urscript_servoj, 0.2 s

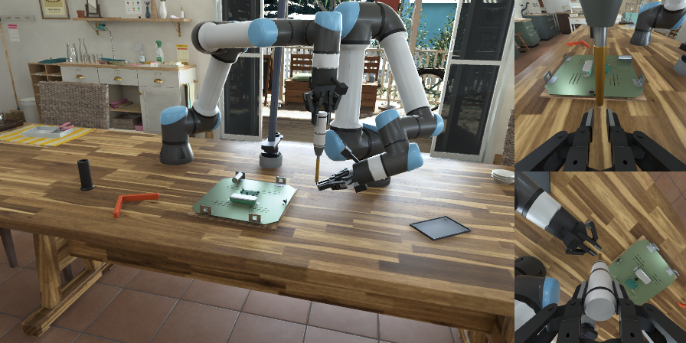R joints 54 32 54 86 90 11, 369 238 1070, 1 0 -100, 68 -73 1, 35. L joints -37 -1 144 92 44 30, 370 269 852, 0 -90 -43, -100 0 0, 18. Camera 1522 347 1338, -90 -24 -37, -26 96 1
servoj([0.9483, 0.5550, 0.9483, 1.5008, 1.5746, 0.1989]) # right
rq_move(151) # right
servoj([-0.6464, -0.0255, 2.5205, 1.5976, 0.7675, 0.5225]) # left
rq_move(202) # left

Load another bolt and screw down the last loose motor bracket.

servoj([0.9251, 0.5394, 0.9551, 1.4918, 1.5745, 0.1758]) # right
rq_move(187) # right
servoj([-0.6984, -0.0523, 2.5072, 1.5591, 0.8186, 0.5248]) # left
rq_move(244) # left
